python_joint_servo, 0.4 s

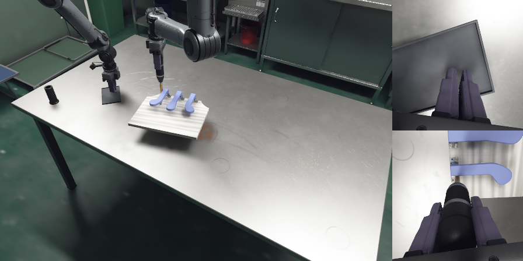R joints -9 11 -55 103 19 -88 -68, 220 -1 257, -1 2 -100, -97 -25 0, 36. L joints 11 30 -64 50 -24 -30 -4, 251 317 17, -1 7 -100, 99 16 0, 7. Torso joints 759. Base. Camera -762 -586 900, 68 28 -68, 39 -92 1
right.servo_j([-0.163, 0.196, -0.968, 1.800, 0.333, -1.536, -1.178])
right.gripper.move(0.036)
left.servo_j([0.185, 0.518, -1.116, 0.881, -0.425, -0.517, -0.068])
left.gripper.move(0.007)
torso.move(0.759)
base.move(0.000, 0.000, 0.000)

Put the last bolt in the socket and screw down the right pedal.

right.servo_j([-0.172, 0.187, -0.953, 1.782, 0.325, -1.518, -1.188])
right.gripper.move(0.000)
left.servo_j([0.186, 0.512, -1.118, 0.870, -0.422, -0.513, -0.071])
left.gripper.move(0.008)
